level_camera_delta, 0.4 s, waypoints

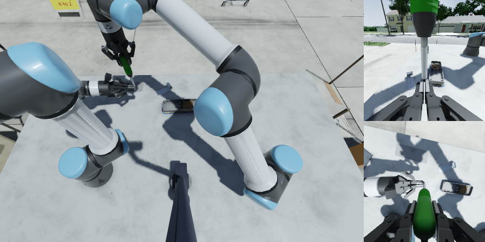R -251 502 559, 0 100 0, 98 0 22, 31. L -275 683 555, 95 24 21, 21 0 -98, 2. Camera 845, 0 89 46, 100 0 0

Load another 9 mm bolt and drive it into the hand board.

R501500502499500500490 L500499500500500500498
